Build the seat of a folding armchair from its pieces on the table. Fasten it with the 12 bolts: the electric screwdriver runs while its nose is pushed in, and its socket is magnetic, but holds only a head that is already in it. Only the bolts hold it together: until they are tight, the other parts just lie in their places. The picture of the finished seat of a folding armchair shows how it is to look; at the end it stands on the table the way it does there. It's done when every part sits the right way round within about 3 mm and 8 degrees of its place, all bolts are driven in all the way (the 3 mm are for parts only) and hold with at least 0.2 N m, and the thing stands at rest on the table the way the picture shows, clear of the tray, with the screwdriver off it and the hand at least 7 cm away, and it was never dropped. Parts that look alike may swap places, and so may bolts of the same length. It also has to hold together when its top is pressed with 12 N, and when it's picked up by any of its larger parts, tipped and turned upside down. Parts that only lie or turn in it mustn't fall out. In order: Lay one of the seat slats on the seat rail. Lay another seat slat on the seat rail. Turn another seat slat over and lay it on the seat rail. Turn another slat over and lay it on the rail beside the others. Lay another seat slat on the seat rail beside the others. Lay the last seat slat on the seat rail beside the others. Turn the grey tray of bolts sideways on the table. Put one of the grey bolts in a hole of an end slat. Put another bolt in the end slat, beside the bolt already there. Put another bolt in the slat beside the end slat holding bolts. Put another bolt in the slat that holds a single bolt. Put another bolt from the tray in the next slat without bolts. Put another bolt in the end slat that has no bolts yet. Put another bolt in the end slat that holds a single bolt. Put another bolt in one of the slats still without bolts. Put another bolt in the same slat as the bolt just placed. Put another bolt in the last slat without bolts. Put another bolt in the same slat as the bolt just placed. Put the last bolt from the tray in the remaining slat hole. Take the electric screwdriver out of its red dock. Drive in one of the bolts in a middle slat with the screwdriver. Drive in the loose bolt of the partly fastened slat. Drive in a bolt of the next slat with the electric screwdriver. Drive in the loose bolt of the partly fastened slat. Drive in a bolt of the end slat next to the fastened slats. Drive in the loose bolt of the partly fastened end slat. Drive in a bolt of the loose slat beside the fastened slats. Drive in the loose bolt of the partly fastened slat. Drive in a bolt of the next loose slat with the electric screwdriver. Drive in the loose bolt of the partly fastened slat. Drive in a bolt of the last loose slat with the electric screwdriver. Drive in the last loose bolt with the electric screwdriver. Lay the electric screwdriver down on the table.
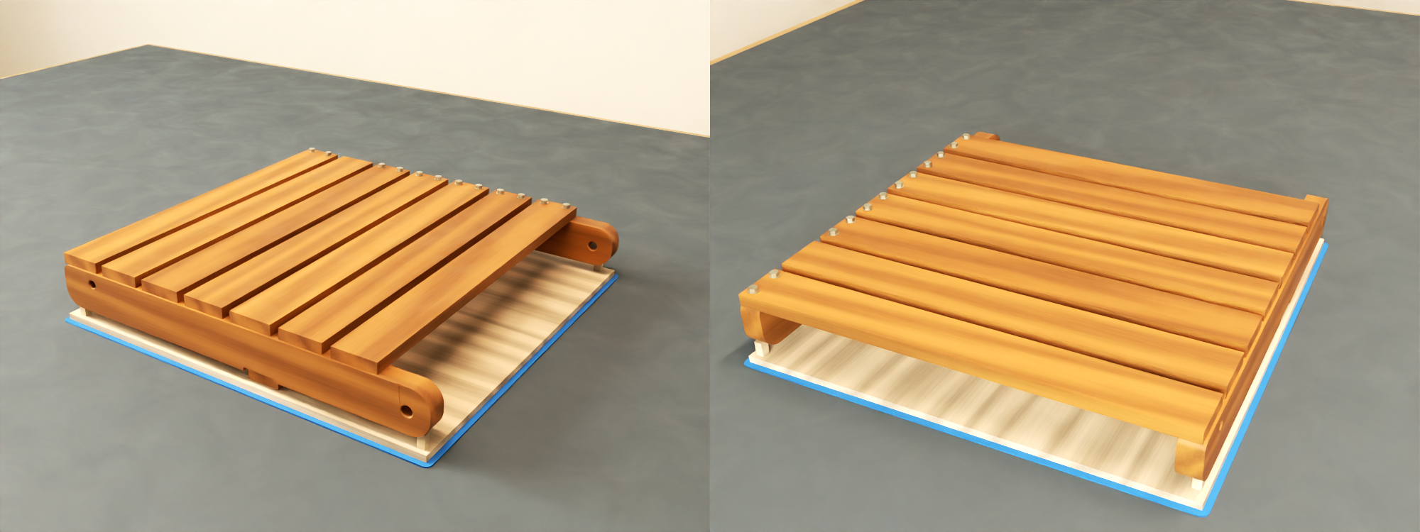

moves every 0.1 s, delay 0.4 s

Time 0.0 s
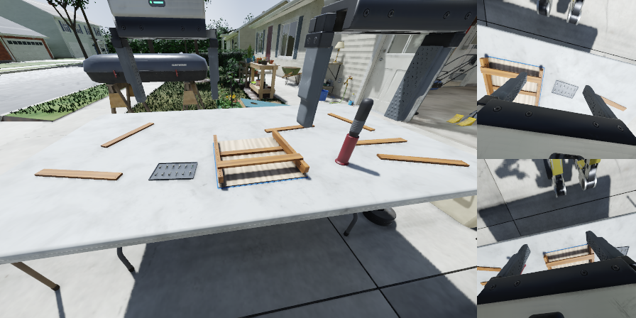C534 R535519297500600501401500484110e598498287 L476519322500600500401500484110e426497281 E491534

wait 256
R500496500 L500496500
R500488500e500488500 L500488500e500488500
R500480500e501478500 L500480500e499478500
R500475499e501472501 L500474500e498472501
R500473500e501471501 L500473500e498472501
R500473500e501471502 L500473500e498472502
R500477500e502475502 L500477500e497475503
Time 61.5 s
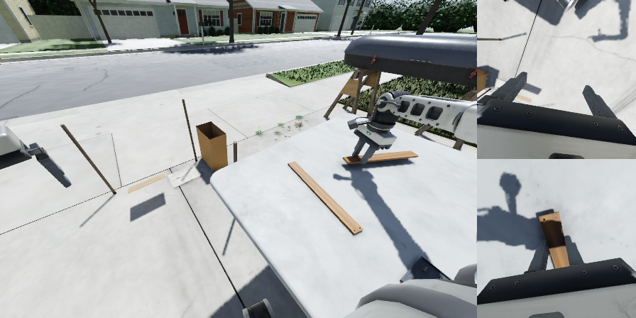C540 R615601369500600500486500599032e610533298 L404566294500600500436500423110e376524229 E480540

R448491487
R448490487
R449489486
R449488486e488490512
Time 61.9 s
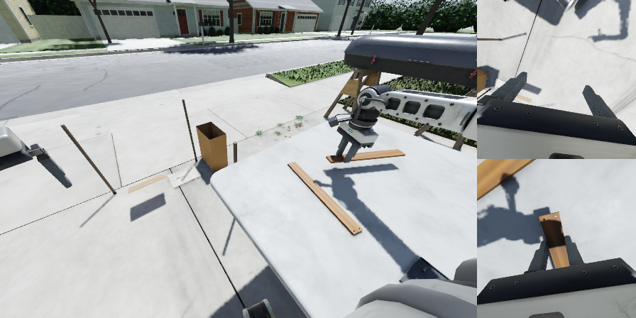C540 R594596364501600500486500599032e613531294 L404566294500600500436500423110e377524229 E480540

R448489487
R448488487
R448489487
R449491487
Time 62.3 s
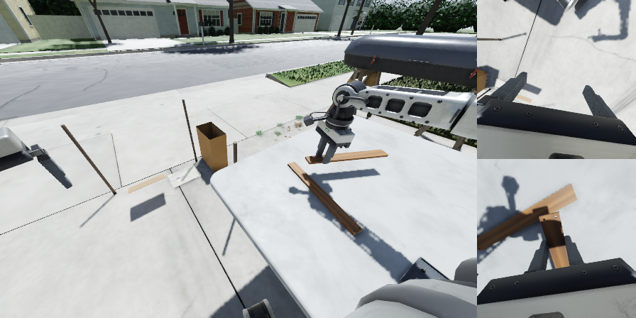C540 R572592358501600501486500599032e610530297 L404566294500600499436500423110e376524229 E480540

R449491487
R452491487e472488519
R460492489
R471494493
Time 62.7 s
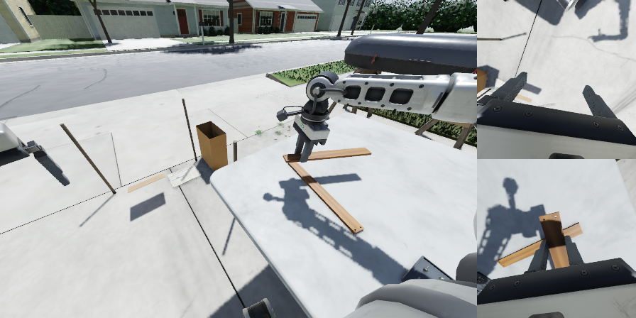C540 R550586352500600501487499599032e603524304 L404564294500600500436500423110e377523229 E480540

R485497497
R495498499
hold
hold
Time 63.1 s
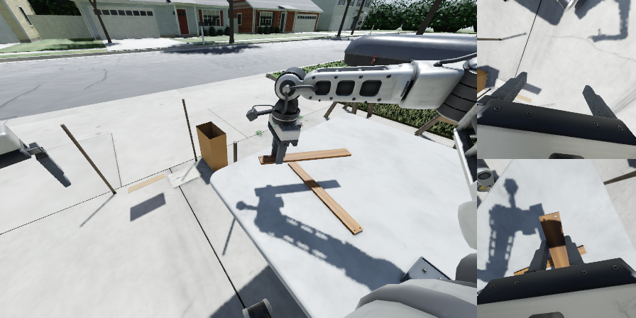C540 R530583347500600501486499599032e592520312 L404566294500600500436500423110e377523229 E480540

hold
hold
hold
hold
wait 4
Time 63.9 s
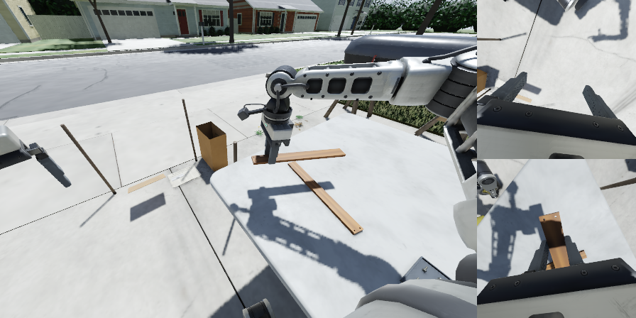C540 R526582346500600500486499599032e590519313 L404566294500600500436500423110e377524229 E480540

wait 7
R502500500 L501500501 B496500494
R508500499500502499500 L505500507500502500500 B485500479
R520500496500504500500 L513499515500505500500 B472501461
R529499494500506501500 L519498519500506500500 B463502450
R526499494500506500500 L518499518500505500500 B463502449
B471501460
R493500502500498499500 L495501496501499500500 B485500478
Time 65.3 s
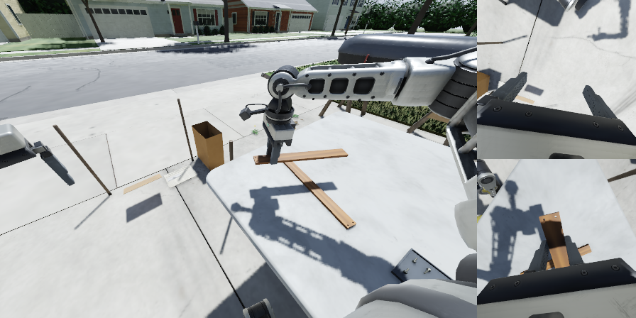C540 R528582346501600500488500599032e589519315 L405566296501600499434500425110e377523229 E480540

R478500505500495499500 L484501485501495500500 B497500491
R475500505499495499500 L482501483500495500500 B502500492
R486501503 B502500483
R503500500500500501500 L502499501 B500500472
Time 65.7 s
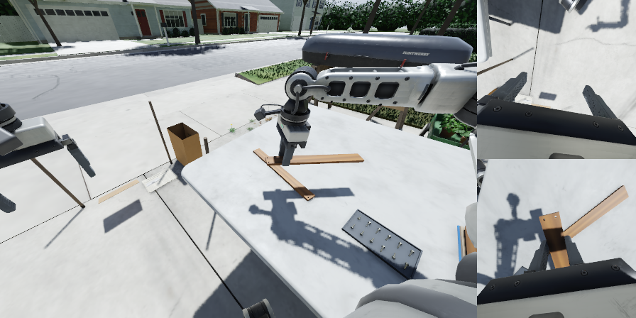C540 R536582344500600501494499600032e597521310 L410565302500600499430500428110e379522239 E480540

R513500498501503501500 L509499510500503500500 B500500463
R517500496501504500500 L511500513500504500500 B500500456
R517500496500504500500 L511500513500504500500 B500500448
R516500496499503500500 L511500512500503500500 B499500441
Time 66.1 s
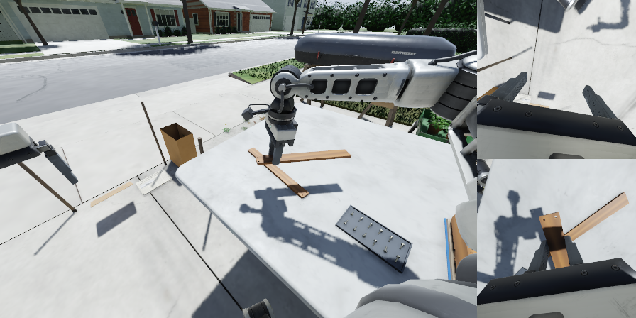C540 R529582346501600500489500599032e591520313 L406566297500600500434500425110e377524230 E480540

R515500496499503499500 L511500511500503500500 B499500435
R514500496500503499500 L509500510500503500500 B500500430
R512500497500503500500 L508500509500503500500 B501500425
R510500497500503500500 L507500507500503500500 B500500421
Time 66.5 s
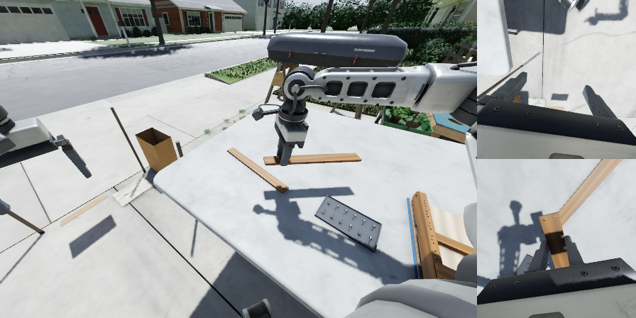C540 R536582344500600500494500600032e595521310 L410565302501600500430500429110e379523234 E480540

R508499497 L506500506 B500500419
R507499498500501499500 L505500504501501500500 B500500418
R505500499500501500500 L503500504501501500500 B500500417
R503500499500501500500 L502500502500501501500 B500500417
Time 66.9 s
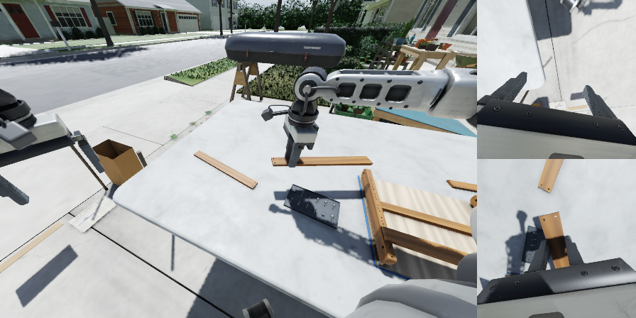C540 R541582343500600500499500600032e599523308 L414565306501600499427500432110e381522239 E480540

B500500418
R499500501 L499500499500500500500 B500500420
R497500501 L497500498 B501500424
R495500501500499500500 L496500496500499500500 B501500428
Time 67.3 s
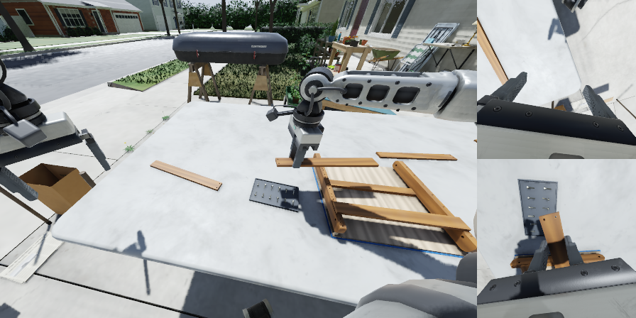C540 R544582342500600500501500600032e601523306 L415566308501600500426500433110e382522241 E480540

R492499502500498500500 L495500495500498500500 B500500433
R491499503500498499500e492494506 L494500493500498500500 B500500439
R490500503500497499500 L493500492501497500500 B500500446
R487500503500497500500 L491500491500497500500 B500500453
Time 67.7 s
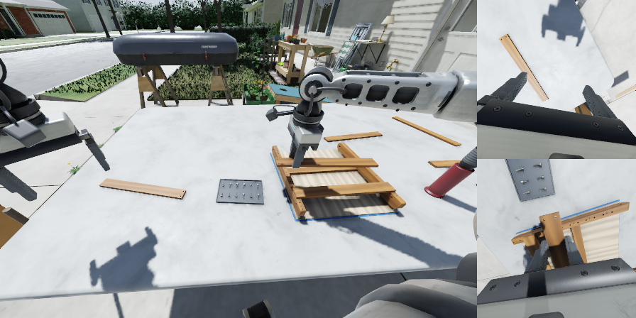C540 R543582342500600500500500600032e602523306 L415565307500600499426500433110e382522241 E480540

R486500503500497500500 L490500490500497500500 B500500461
R485500504500497500500 L490500488500497500500 B500500469
R484500504500496500500 L489500488500496500500e495499484 B500500478
R483499504500496500500e486495509 L489500487500496500500 B500500487
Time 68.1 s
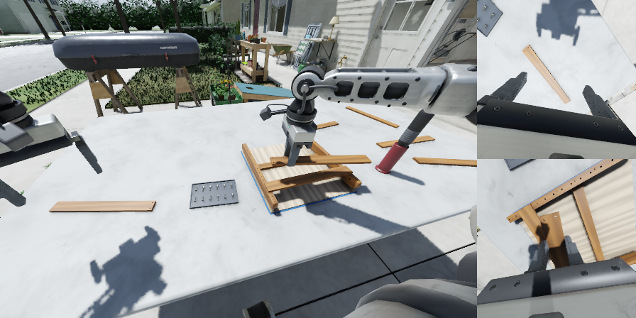C540 R539582343501600500497500600032e599521307 L412565305500600500428500430110e381523239 E480540

R482499503500496500500 L489500486500496500500
R483499503500496500500 L489500487500496500500
R487501502500497500500 L492501490500497500500
R493500502 L496500494
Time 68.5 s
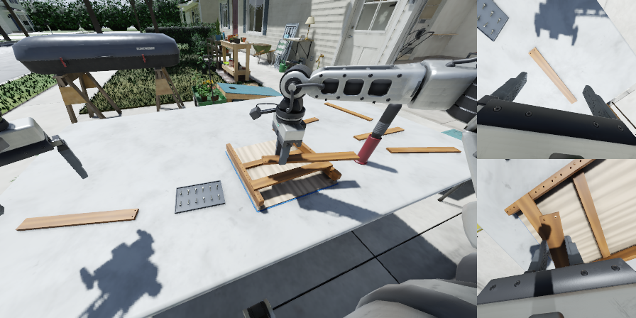C540 R533581345500600500492500600032e595520310 L408564300500600500432500427110e379522235 E480540

hold
R499500500 L499500499
hold
L500500500
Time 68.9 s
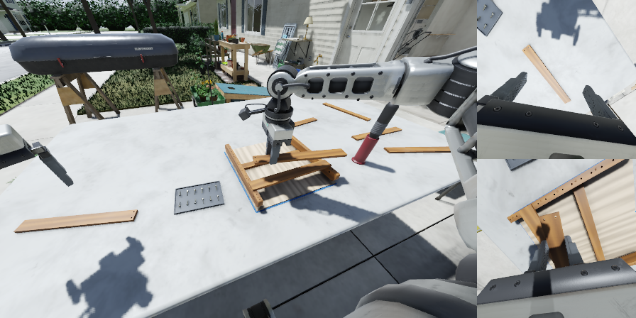C540 R526582346500600500487500599032e590519313 L404566295500600500436500423110e377523230 E480540

hold
hold
hold
hold
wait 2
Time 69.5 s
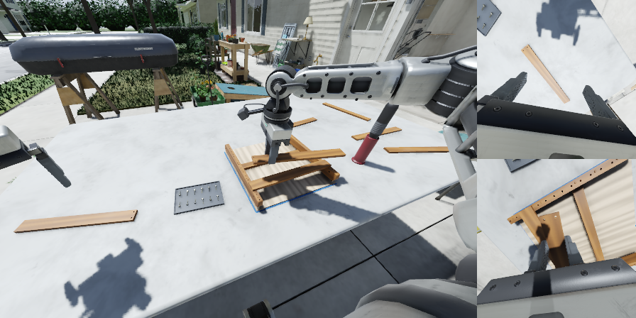C540 R526582346500600500487500599032e589519313 L404566294500600500436500424110e377523229 E480540

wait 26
R497501499498497499500
R493503498496493499500
R489505497495488499500
R487507496494486499500
R489511496494488498500
R492516497496491498500
R496519498498495499500
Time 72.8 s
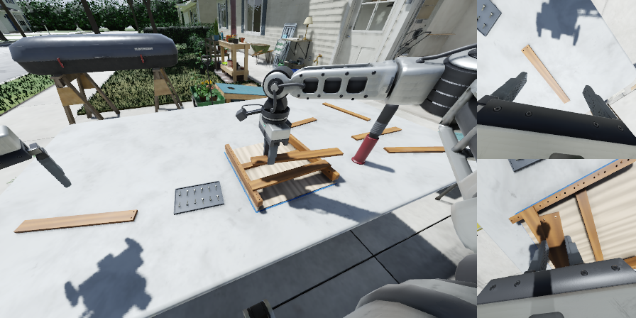C540 R524583346501600497482503598032e587519314 L404566294500600500436500424110e377523229 E480540

R498520500
R500513500
R500505500500500500500
hold
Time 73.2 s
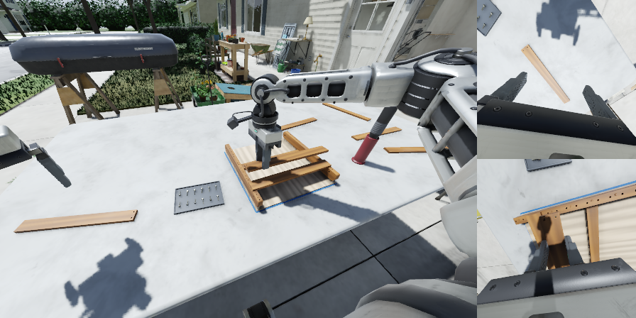C540 R520587344505599489465512593032e581522318 L404566294500600500436500424110e377523229 E480540

hold
hold
hold
hold
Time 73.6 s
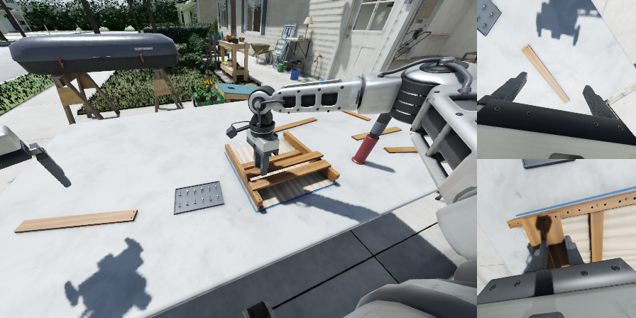C540 R519593344505599489464512592032e580524318 L404566294500600500436500424110e377523229 E480540

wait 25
R500502500
R500503500
R501503500
R501502500
R500502500
R500502500
R500502500
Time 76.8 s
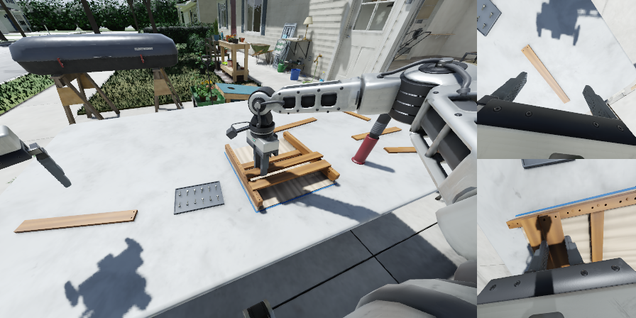C540 R519594344505599489464512592032e580524318 L404566294500600500436500424110e377523229 E480540

R500502500
R500502500
hold
hold
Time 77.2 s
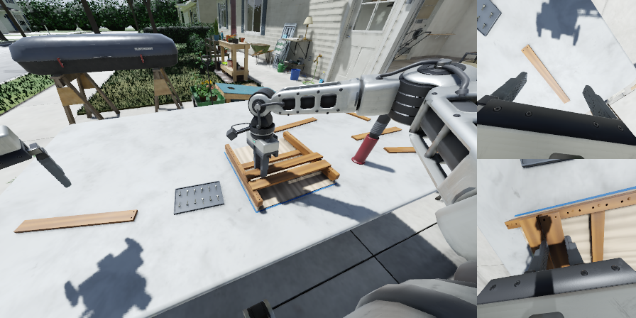C540 R520594344505599489464512592032e580525319 L404566294500600500436500424110e377523229 E480540

hold
hold
hold
hold
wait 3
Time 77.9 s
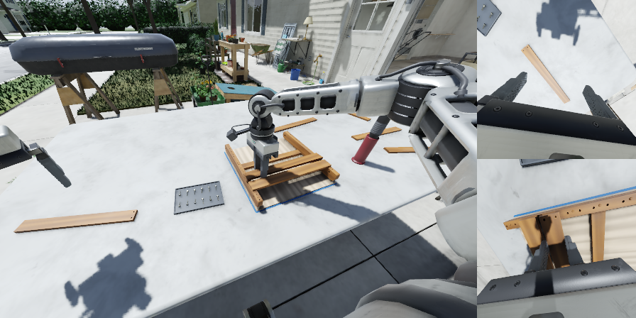C540 R520595344505599489464512592032e580525319 L404566294500600500436500424110e377523229 E480540

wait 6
R500501500500500500514
R500501500500500500511
hold
hold
R500497500
R500487500
R500479500
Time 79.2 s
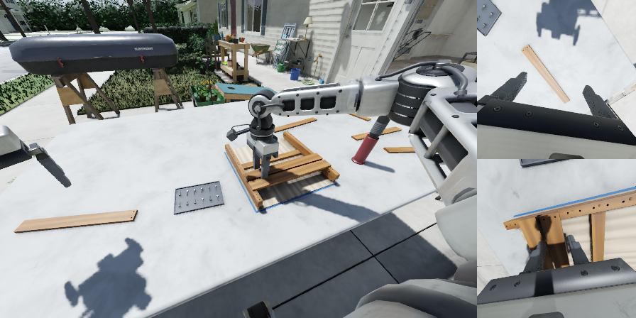C540 R520595344504599489464512592043e580525319 L404566294500600500436500424110e377523229 E480540

R500478500
R500482500
hold
R500497500
hold
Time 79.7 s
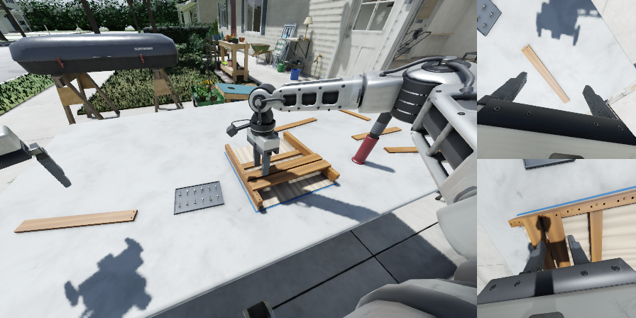C540 R520591344505599489464512592043e580523318 L404566294500600500436500424110e377523229 E480540

hold
hold
hold
hold
hold
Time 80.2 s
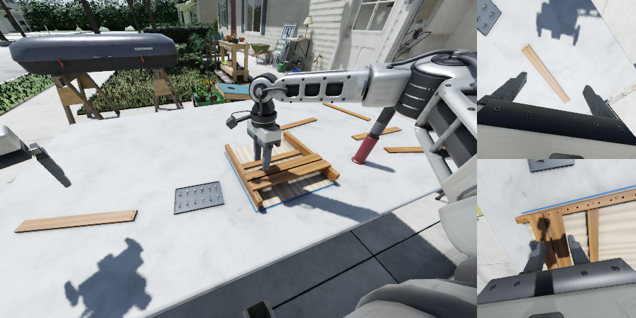C540 R520586344505599489464512592043e581522318 L404566294500600500436500424110e377523229 E480540

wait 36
L500501500500500500460
L500505502500496500460
L501510505500492500460
L502516509500488500480
L503521511500485500500
L503523512500483500500
L502523512500483500500
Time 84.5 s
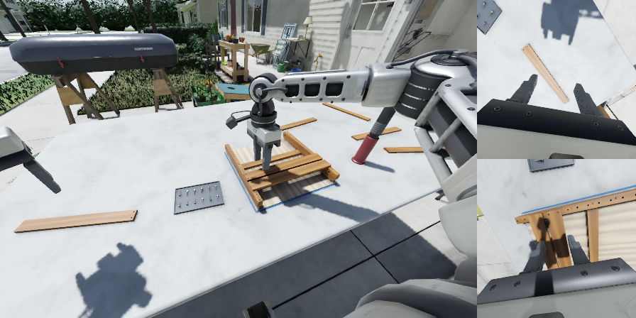C540 R520586344505599489464512592043e581522318 L404567295500600500439500421070e377524229 E480540

L503523512500483500500
L503523512501483500500
L503522512501482500500
L502522512501482500500
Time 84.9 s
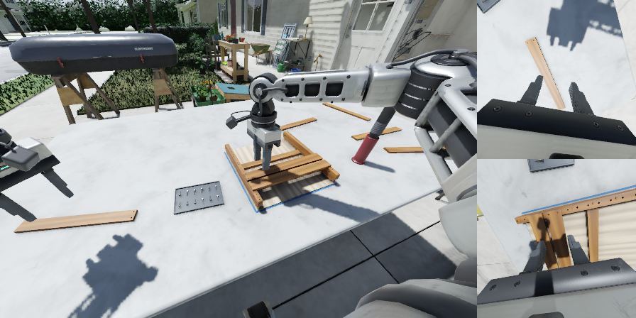C540 R520586344505599489464512592043e581522318 L405576300500600499458500409052e377526233 E480540

L503523512500483500500
L503523512500484500500
L502523511500485500500
L502523509500487500500e504506509
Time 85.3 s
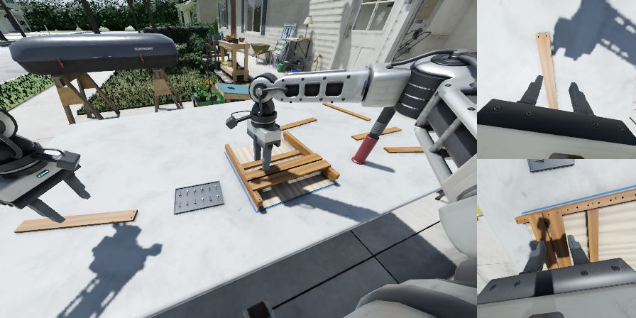C540 R520586344505599489464512592043e581522318 L406585305500600500483500401052e378529237 E480540

L501523506501492500500
L500521502501496500500
L500514500
hold
